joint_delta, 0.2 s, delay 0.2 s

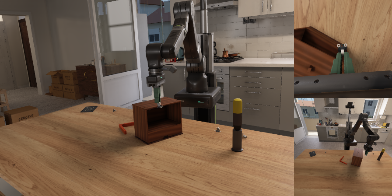R joints -5 49 65 -1 66 91, 668 -14 223, 2 0 -100, 100 7 2, 6. Torso joints 495. Base. Camera 1688 466 503, -86 -45 -23, -45 89 -7

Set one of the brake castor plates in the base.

R536487492496519637499
